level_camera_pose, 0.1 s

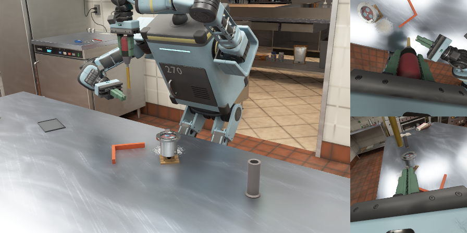R -230 434 1441, 67 21 -71, -73 0 -68, 2. L -194 246 1410, 0 100 1, -80 -1 60, 36. Base. Camera 630, -1 34 94, 100 3 0
R443609610567521429427500432002 L452562603500600501420499560036 B500500500

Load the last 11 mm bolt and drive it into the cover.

R448607606567517428427500432000 L451563603500600501420499560026
